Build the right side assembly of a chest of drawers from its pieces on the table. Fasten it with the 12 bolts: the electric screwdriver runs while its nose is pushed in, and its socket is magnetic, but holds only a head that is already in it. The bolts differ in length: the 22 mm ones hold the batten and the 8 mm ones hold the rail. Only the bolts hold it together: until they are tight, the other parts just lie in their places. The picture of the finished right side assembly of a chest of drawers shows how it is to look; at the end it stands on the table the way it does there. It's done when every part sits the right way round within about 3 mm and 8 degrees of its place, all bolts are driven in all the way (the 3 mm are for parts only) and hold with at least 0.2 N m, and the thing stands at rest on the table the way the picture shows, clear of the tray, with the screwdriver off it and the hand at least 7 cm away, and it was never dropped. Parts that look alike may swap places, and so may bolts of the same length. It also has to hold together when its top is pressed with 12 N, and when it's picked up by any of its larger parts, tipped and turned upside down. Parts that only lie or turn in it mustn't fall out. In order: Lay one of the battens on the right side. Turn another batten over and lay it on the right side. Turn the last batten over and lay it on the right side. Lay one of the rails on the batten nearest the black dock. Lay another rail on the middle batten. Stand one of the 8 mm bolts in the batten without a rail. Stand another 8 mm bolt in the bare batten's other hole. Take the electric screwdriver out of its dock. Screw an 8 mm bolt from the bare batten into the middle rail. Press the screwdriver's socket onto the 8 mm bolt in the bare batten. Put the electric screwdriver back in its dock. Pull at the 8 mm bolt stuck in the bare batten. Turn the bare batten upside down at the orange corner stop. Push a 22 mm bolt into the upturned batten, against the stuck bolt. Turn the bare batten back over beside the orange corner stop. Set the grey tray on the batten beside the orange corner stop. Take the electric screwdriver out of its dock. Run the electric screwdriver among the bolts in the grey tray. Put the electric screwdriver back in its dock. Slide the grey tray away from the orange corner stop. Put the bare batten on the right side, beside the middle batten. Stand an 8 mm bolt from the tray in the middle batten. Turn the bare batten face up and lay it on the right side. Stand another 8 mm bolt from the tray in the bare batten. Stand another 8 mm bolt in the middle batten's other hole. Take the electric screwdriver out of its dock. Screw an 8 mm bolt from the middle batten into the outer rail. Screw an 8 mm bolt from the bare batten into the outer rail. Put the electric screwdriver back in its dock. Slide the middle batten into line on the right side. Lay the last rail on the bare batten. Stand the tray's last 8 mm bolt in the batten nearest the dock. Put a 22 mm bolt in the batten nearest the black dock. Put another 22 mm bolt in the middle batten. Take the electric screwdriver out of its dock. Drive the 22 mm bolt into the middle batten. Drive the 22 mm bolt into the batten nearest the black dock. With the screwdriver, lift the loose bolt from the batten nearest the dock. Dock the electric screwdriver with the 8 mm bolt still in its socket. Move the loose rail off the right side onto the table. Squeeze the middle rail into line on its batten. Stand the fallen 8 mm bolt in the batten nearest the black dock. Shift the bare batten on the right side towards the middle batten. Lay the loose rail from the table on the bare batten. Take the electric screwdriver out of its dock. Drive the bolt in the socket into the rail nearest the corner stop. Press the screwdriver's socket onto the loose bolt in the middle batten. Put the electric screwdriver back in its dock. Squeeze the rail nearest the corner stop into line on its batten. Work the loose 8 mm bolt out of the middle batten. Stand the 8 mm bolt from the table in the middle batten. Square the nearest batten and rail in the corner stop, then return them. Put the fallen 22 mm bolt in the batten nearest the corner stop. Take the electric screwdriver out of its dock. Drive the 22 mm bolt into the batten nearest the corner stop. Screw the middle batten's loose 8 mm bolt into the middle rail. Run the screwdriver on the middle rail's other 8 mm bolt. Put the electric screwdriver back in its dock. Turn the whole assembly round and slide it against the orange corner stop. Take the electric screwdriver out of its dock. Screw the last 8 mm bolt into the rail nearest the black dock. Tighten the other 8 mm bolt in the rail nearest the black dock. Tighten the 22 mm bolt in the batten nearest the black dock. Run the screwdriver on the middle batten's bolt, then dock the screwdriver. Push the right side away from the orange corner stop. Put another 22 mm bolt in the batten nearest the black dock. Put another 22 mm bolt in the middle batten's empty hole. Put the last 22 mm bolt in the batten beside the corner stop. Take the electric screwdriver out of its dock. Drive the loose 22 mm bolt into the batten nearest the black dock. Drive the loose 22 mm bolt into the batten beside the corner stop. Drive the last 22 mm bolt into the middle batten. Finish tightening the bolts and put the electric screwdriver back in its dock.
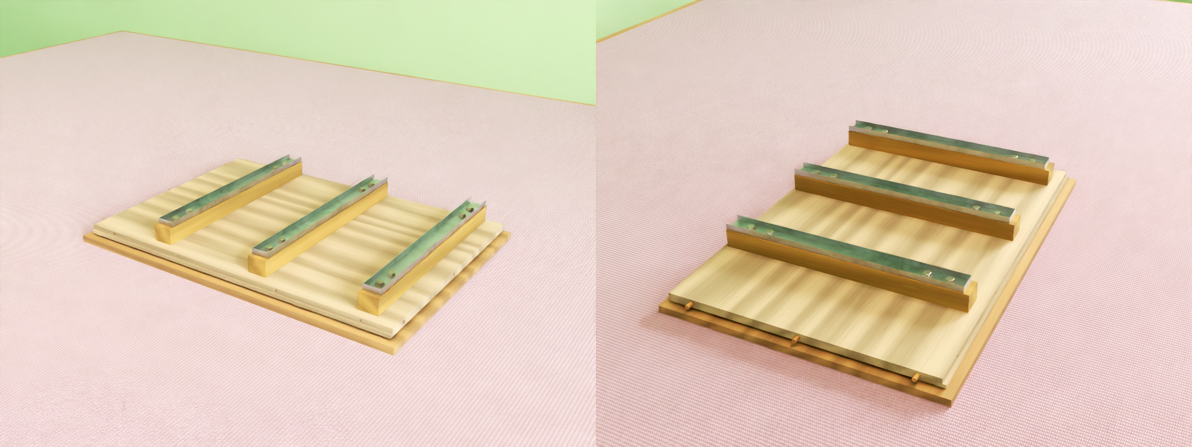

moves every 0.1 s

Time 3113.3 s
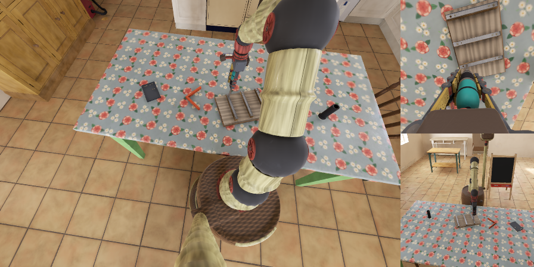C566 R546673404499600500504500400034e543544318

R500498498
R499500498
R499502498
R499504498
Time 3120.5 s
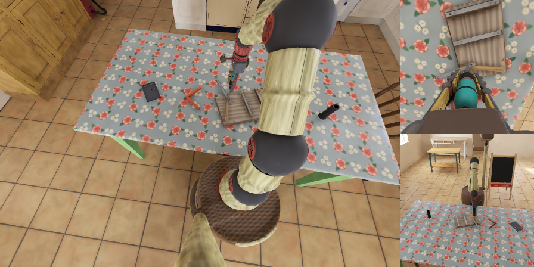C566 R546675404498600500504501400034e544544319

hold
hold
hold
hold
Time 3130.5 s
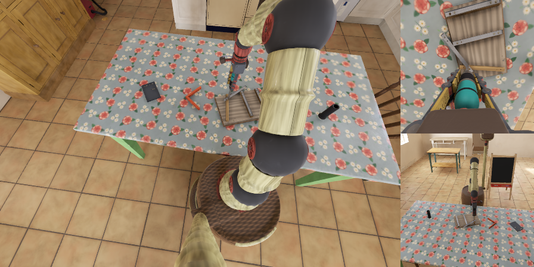C566 R546676404498600501504501400034e544545320

hold
hold
hold
hold
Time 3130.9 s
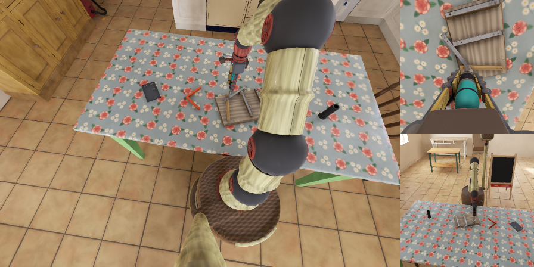C566 R546676404499600500504500400033e544545320

hold
hold
hold
hold
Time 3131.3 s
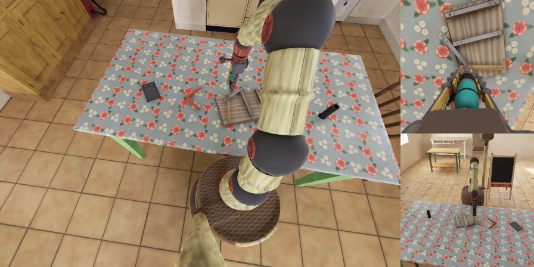C566 R546676404499600500504500400033e543545320

hold
hold
hold
hold
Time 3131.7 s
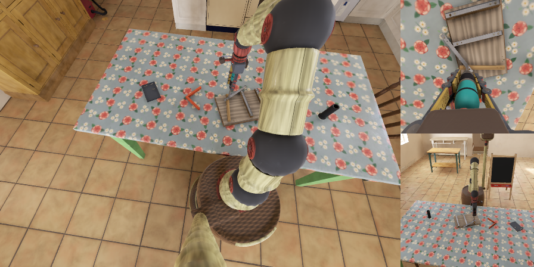C566 R546676404500600500504500400033e543545320

hold
hold
hold
hold
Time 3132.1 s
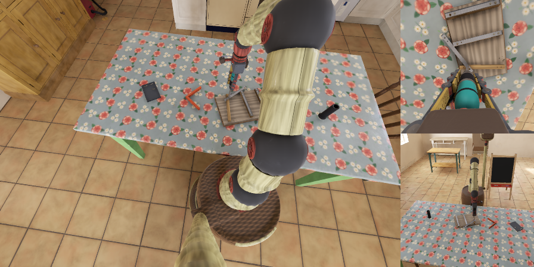C566 R546676404500600500504500400033e543545320

hold
hold
hold
hold
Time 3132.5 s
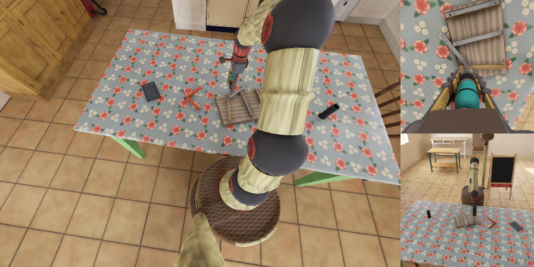C566 R546676404499600500504500400033e543545320

hold
hold
hold
hold
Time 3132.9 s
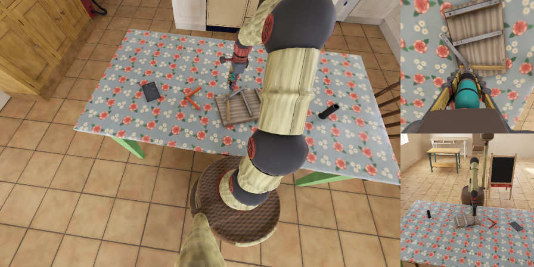C566 R546676404499600500504500400033e543545320

hold
hold
hold
hold
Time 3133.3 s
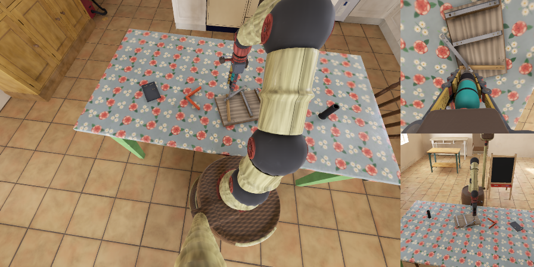C566 R546676404500600500504500400033e543545320

hold
hold
hold
hold
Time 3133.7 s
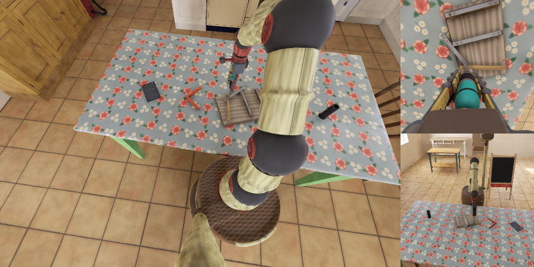C566 R546676404500600500504500400034e543545320

hold
hold
hold
hold
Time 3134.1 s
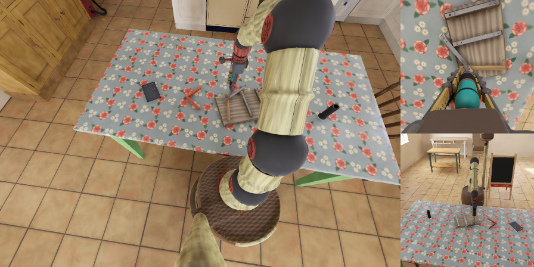C566 R546676404500600500504500400034e543545320

hold
R500501498
hold
R499501498
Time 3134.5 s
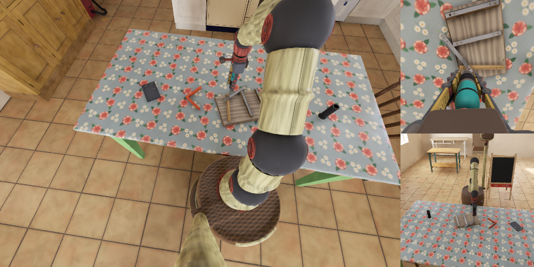C566 R546676404500600500504500400033e543545320

hold
R500501498
hold
hold
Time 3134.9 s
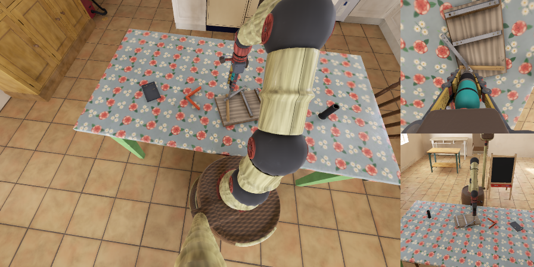C566 R546676404499600500504500400033e543545320

R500501498
hold
hold
hold
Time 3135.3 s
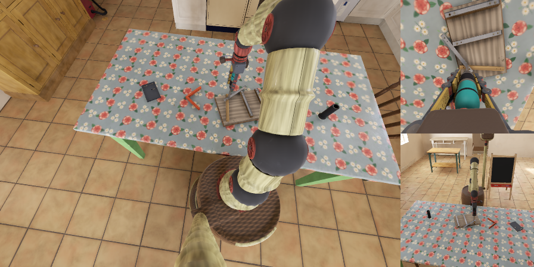C566 R546676404499600500504500400033e543545320

hold
hold
hold
hold
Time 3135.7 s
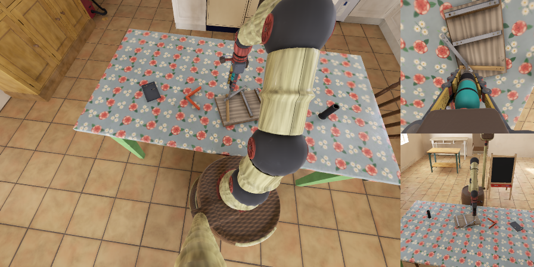C566 R546676404499600500504500400033e543545320

hold
hold
hold
hold
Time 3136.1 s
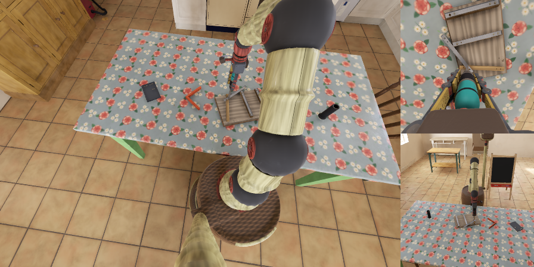C566 R546676404499600500504500400033e543545320

hold
hold
hold
R499501498
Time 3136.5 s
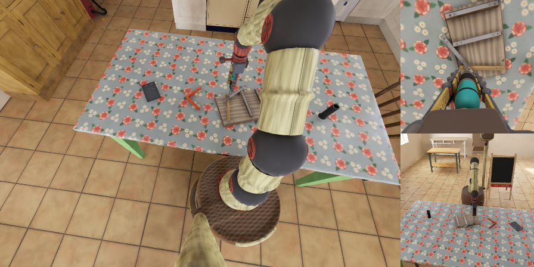C566 R546676404500600500504500400033e543545320

hold
hold
hold
hold
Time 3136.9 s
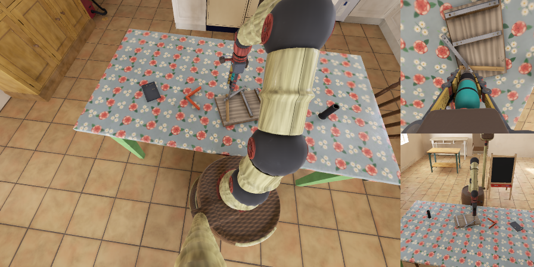C566 R546676404500600500504500400033e543545320

hold
hold
hold
hold
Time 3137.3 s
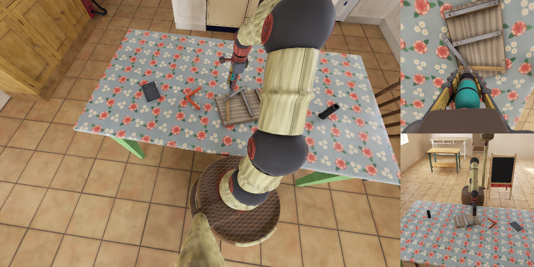C566 R546676404500600500504500400033e543545320

hold
hold
hold
hold
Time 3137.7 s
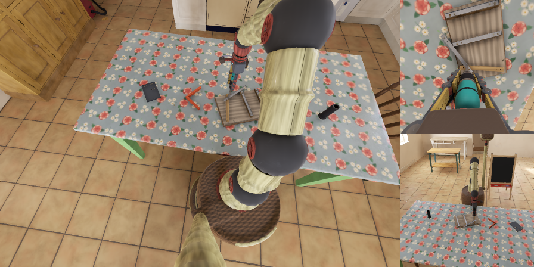C566 R546676404500600500504500400033e543545320

R500502498
R500501498
hold
hold
